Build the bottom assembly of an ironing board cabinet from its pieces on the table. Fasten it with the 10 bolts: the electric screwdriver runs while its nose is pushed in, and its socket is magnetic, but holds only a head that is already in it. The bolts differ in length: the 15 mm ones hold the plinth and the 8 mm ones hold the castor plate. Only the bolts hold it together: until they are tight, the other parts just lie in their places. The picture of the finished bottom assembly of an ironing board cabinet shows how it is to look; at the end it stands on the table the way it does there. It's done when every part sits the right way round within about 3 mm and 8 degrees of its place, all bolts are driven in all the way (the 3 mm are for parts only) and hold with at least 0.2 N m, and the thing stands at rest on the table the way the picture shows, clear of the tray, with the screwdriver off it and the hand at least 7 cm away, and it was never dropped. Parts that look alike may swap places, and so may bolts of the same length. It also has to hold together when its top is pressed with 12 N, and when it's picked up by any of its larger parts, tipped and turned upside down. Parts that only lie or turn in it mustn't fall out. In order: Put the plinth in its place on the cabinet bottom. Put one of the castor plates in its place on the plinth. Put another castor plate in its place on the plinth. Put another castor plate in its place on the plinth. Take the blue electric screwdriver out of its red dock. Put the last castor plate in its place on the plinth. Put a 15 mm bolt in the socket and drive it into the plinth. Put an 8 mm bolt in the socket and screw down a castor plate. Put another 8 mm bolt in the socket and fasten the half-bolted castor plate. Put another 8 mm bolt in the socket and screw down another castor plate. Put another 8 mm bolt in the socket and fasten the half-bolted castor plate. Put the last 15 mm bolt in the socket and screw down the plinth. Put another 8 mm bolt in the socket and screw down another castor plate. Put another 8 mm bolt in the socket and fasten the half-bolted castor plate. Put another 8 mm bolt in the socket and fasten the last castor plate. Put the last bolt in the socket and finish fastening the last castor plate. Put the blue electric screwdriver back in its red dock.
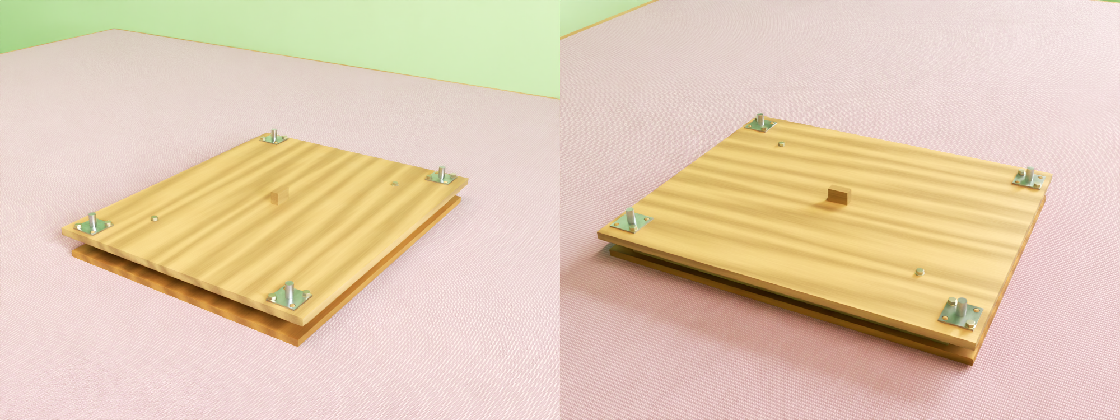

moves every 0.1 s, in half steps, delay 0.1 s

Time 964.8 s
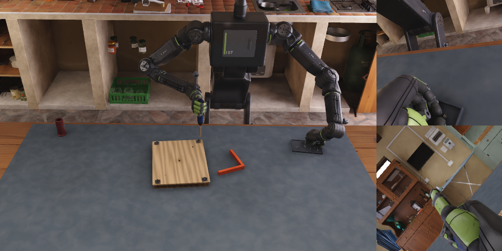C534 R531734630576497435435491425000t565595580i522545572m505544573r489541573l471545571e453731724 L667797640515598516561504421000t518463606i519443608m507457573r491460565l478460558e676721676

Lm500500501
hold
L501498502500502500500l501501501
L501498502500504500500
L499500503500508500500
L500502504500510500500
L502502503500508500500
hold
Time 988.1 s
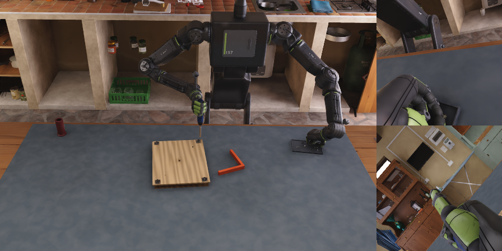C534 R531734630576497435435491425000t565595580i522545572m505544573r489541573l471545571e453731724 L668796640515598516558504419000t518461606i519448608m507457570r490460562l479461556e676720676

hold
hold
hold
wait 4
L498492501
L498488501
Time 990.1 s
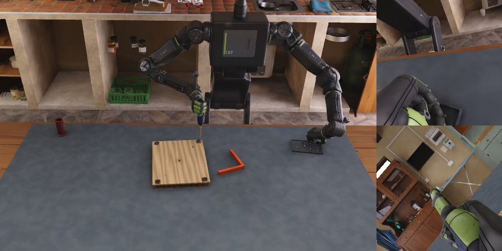C534 R531734630576497435435491425000t565595580i522545572m505544573r489541573l471545571e453731724 L668795640515598516558504419000t518461606i519448608m506457571r490460562l479461556e677720676

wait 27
R499496503
R501492502 L498494501500498500500
R505486501499498498500 L496492500500496500500t500498499
R512476500499492494500 L491488496501490497500
R521468496499488491500 L486488492504482495500
R532462495497482488500 L477488489507474493500
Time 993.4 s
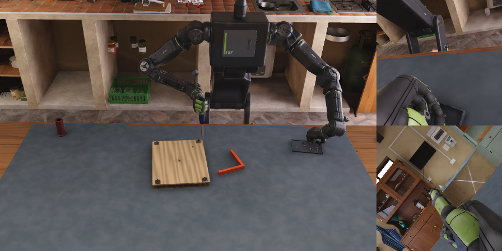C534 R534730629578494438437492422000t565595580i522545572m505544573r489541573l471545571e453731723 L666793639515597517562504422000t518461606i519448608m506457571r490460562l479461556e677719676

R541458491496478482500 L470488485510466489500i500501500
R547458488495474477500 L469488484512462488500
R550458486495472477500 L466490483513458490500
R551458483494472478500 L465492481513458490500
R550460481493472476500 L465494481514458492500
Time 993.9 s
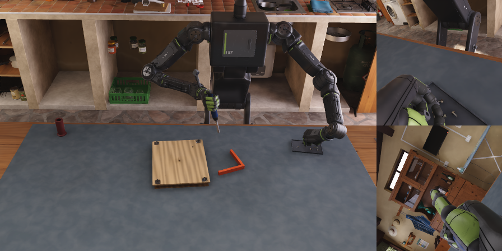C534 R548718626587473459458499409000t565595580i522545572m505544573r489541573l471545571e459737714 L657790635515592535587504451000t517461606i519448608m506457571r490460562l479461556e671721671

R547464478494472475500e545534463 L466492483515456493500e478498479
R548468475495472477500e545526454 L466492483517456494500
R550468474494472475500e535510434 L468492482516458495500
R551472471494472475500 L466494483516458495500
R549472470494472475500 L469492484515458498500
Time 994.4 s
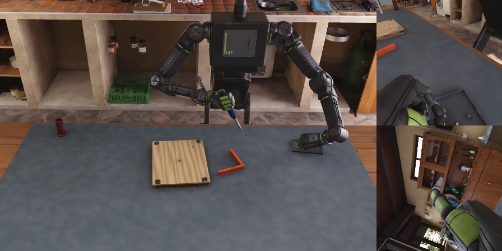C534 R561708619585450485482500402000t565595580i522545572m505544573r489541573l471545571e469742699 L648789630503585553599503490000t517461606i519448608m506457571r490460562l479461556e666722667

R550474467495472477500 L470492485514460501500
R550476467495472477500 L473494486514462501500
R547476466494472478500 L474494488515464502500
R542478469495476480500 L474494488514464503500
R534482475498482485500 L475494490514464503500
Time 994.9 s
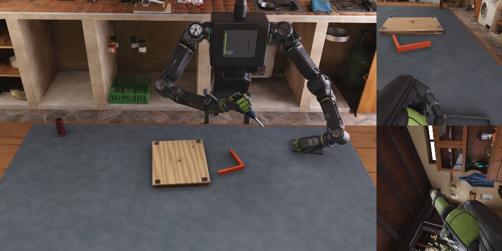C534 R574702610574433508507496400000t565595580i522545572m505544573r489541573l471545571e479734675 L640787626481577562596503526000t517461606i519448608m506457571r490460562l479461556e664724667

R526488484498488489500 L475492490512464504500
R514490492499492494500 L473492491512466504500
R505494497 L475492490512468504500
L476492491511468507500
R497496502500500500500 L476494491510468508500
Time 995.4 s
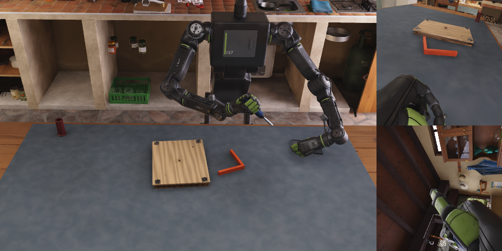C534 R578701607569429514513494401000t565595580i522545572m505544573r489541573l471545571e484732670 L632786622458568561583502555000t517461606i519448608m506457571r490460562l479461556e667727673

R498496504 L477494493509468506500
L477494493509470506500e516510526
L479494492508470509500
R499496503499500498500 L479494492508470509500
L478496495508470509500
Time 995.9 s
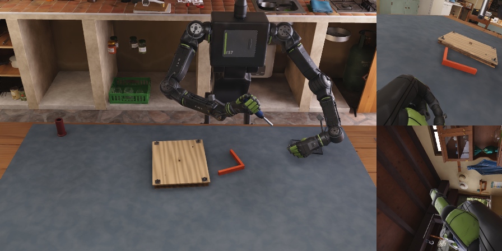C534 R578701607569429514513494401000t565595580i522545572m505544573r489541573l471545571e484732670 L626785619438559551564501577000t517461606i519448608m506457571r490460562l479461556e671731681

L478494495505472509500
L478494495505472509500
L478494495506472510500
L478496495506472510500
L480496494504472510500
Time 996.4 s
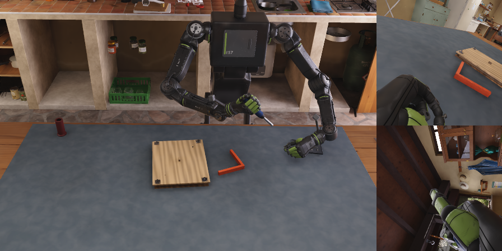C534 R578701607569429514513494401000t565595580i522545572m505544573r489541573l471545571e484732670 L620784616421550536542501591000t517461606i519448608m506457571r490460562l479461556e673735691

L481494495504474510500
L479494496504474510500
L478494495502472511500e502512529
L476496496502474511500
L476494496502474511500
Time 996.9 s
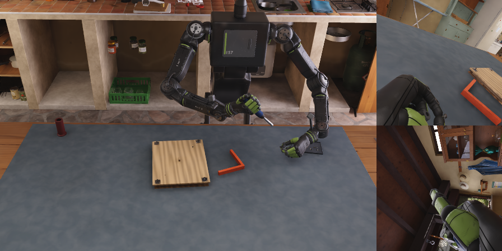C534 R578701607569429514513494401000t565595580i522545572m505544573r489541573l471545571e484732670 L615783614411542518520501598000t517461606i519448608m506457571r490460562l479461556e674738698

L476490496502474511500
L479490496502476511500
L479490496501480509500
L482488497501484506500
L487488498499490503500
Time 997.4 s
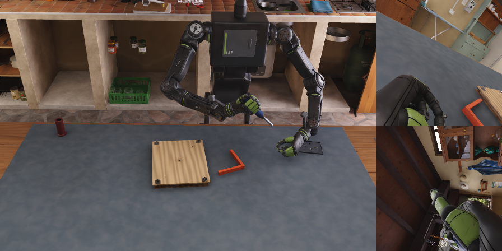C534 R578701607569429514513494401000t565595580i522545572m505544573r489541573l471545571e484732670 L608780611406533498498500600000t517461606i519448608m506457571r490460562l479461556e672742706

L494490501498494501500
hold
hold
L498498501
hold
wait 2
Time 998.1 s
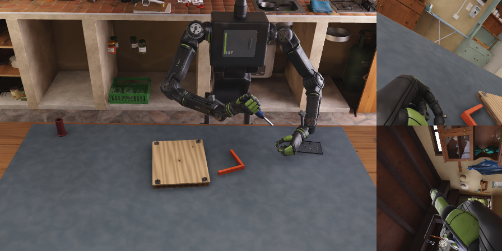C534 R578701607569429514513494401000t565595580i522545572m505544573r489541573l471545571e484732670 L608779611406533495495500600000t517461606i519448608m506457571r490460562l479461556e672742707

Lt500499500
L498494504
L497492502r500500501
Ll500500501
hold
Lm500500501
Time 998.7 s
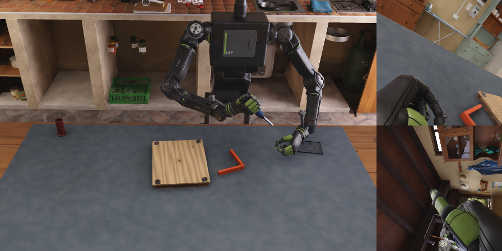C534 R578701607569429514513494401000t565595580i522545572m505544573r489541573l471545571e484732670 L607778611406533495495500600000t517461606i519448608m506457571r491460563l479461557e672742707

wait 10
Lt501499500
hold
hold
hold
hold
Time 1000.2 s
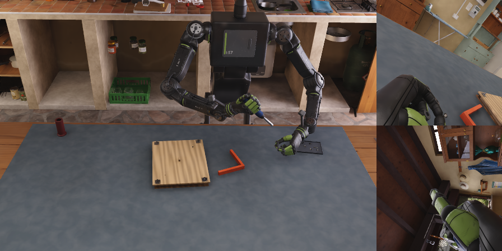C534 R578701607569429514513494401000t565595580i522545572m505544573r489541573l471545571e484732670 L607778611406533495495500600000t518461606i519448608m506457571r491460563l479461557e672742707

hold
hold
hold
Lt500499499
hold
hold
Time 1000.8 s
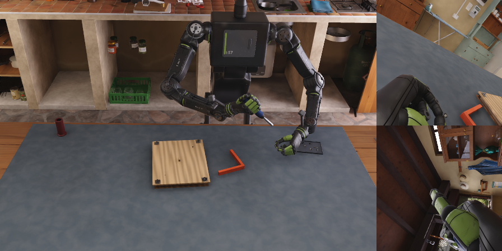C534 R578701607569429514513494401000t565595580i522545572m505544573r489541573l471545571e484732670 L607778611406533495495500600000t518461606i519448608m506457571r491460563l479461557e672742707

hold
hold
hold
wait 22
Lt499499500
hold
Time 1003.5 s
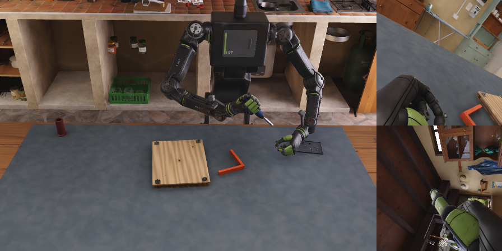C534 R578701607569429514513494401000t565595580i522545572m505544573r489541573l471545571e484732670 L607778611406533495495500600000t518461606i519448608m506457571r491460563l479461557e672742707

hold
hold
hold
hold
hold
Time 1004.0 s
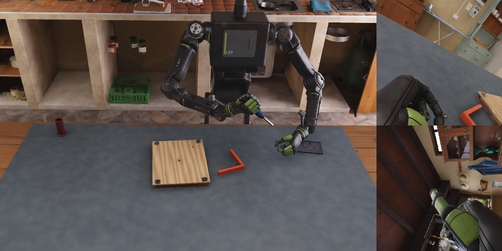C534 R578701607569429514513494401000t565595580i522545572m505544573r489541573l471545571e484732670 L607778611406533495495500600000t517460606i519448608m506457571r491460563l479461557e672742707

hold
Lt501499499
hold
hold
hold
R497502502500502500500
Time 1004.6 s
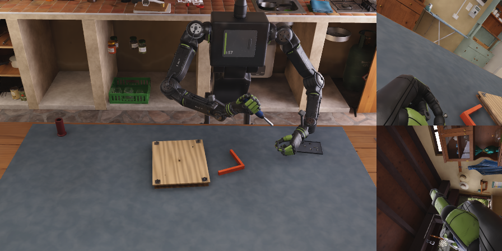C534 R578701607569429514513494401000t565595580i522545572m505544573r489541573l471545571e484732670 L607778611406533495495500600000t518461606i519448608m506457571r491460563l479461557e672742707

R495512503502506499500
R494532506502510496500
R493556507504516495500
R492574510506522494500
R493582511505524492500
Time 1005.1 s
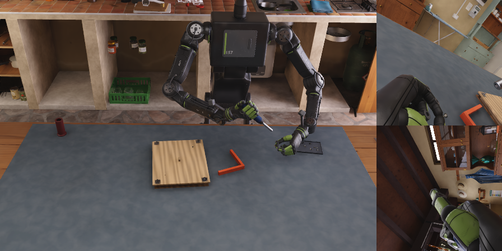C534 R576713608568427504501496400000t565595580i522545572m505544573r489541573l471545571e488740676 L607778611406533495495500600000t518461606i519448608m506457571r491460563l479461557e672742707

R496576509505522492500
R502558508504516495500
R509540506503510498500
R512524504
R511512503
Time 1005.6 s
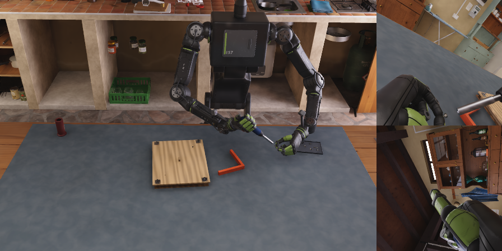C534 R578728609565425493488499401000t565595580i522545572m505544573r489541573l471545571e496747682 L608778611406533495495500600000t518461606i519448608m506457571r491460563l479461557e672742707

R508504502
R504500502
hold
R499496503 L498496504
hold
hold
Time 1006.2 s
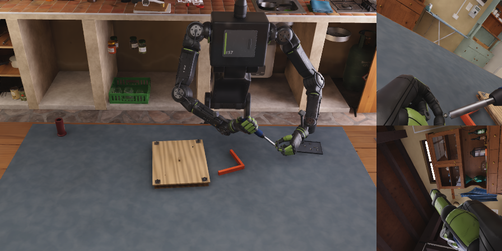C534 R579729609565425493488499401000t565595580i522545572m505544573r489541573l471545571e498747682 L607778611406533495495500600000t518461606i519448608m506457571r491460563l479461557e672742707

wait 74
L498496504
L498494504
L499494505
L498496504
L497496502
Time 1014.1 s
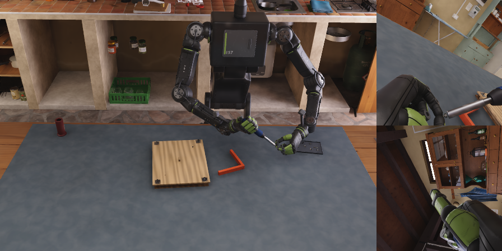C534 R579729609565425493488500401000t565595580i522545572m505544573r489541573l471545571e498747682 L607778612406533495495500600000t518461606i519448608m506457571r491460563l479461557e673741707

hold
L496496500
L496496500500498500500
L497496502497496499500
L495498503500500500500
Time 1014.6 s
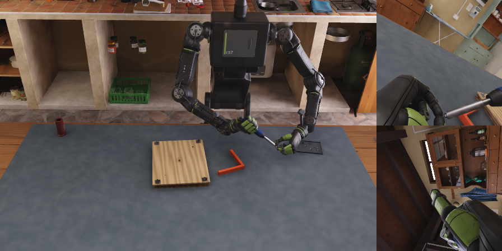C534 R579729609565425493488500401000t565595580i522545572m505544573r489541573l471545571e498747682 L607777612406533494494500600000t518461606i519448608m506457571r491460563l479461557e673741707

L494498501505506501500
L497498499502502499500
L498498501492494498500
R499496503499500498500 L497498502496498500500
R498496504 L496498500508508502500
